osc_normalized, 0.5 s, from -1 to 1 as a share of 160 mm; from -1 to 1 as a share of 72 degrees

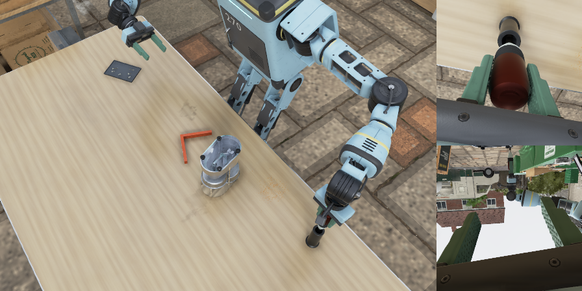R 426 -97 351, -12 95 -28, -97 -18 -18, 70. L 319 702 204, 0 0 -100, 0 -100 0, 37. Base. Camera 878 887 1327, -33 -44 -83, -80 60 0

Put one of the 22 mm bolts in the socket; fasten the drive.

[0.155, -0.653, -0.300, -0.273, -0.522, 0.285, -0.28, -0.002, 0.003, 0.494, 0.000, 0.000, 0.000, 0.51, 0.000, 0.000, 0.000]
